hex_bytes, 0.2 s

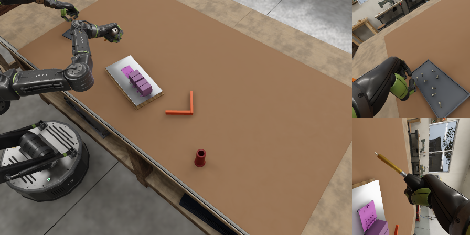R -267 932 1046, 69 70 -17, 37 -15 92, 0, tips 36 64 102, 20 35 72, 6 34 72, -9 30 68, -20 29 65. L -620 1067 1384, 18 97 -15, -72 2 -69, 0, tips 17 -35 106, 18 -58 108, 6 -43 74, -10 -41 65, -22 -39 59. Base. Camera 1863, 0 84 54, 100 0 0

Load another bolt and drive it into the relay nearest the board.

61D760908899649785FFF8008008008008008008008008008008008008008008007717F087D8217D2826FFF800800800800800800800800800800800800800800800800800800
